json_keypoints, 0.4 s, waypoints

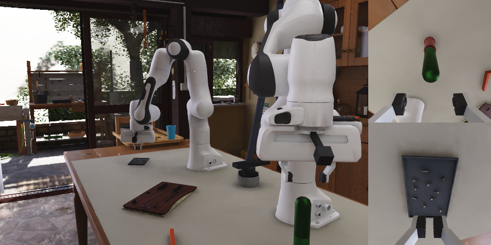R 335 -614 89, 1 0 -100, 88 -48 1, 9. L 367 681 285, 1 0 -100, 87 -50 1, 58. Camera 863 1145 487, -42 -90 -14, -90 43 -1
{"right": {"points": [333.8, -613.4, 208.9, 322.2, -607.0, 88.7, 347.9, -620.9, 89.1]}, "left": {"points": [366.0, 681.4, 405.0, 400.4, 661.4, 285.3, 333.0, 700.3, 284.7]}}

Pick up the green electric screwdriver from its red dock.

{"right": {"points": [330.1, -614.5, 208.6, 317.9, -607.7, 88.5, 343.7, -622.3, 88.7]}, "left": {"points": [366.2, 681.2, 405.1, 400.5, 661.3, 285.4, 333.2, 700.2, 284.8]}}
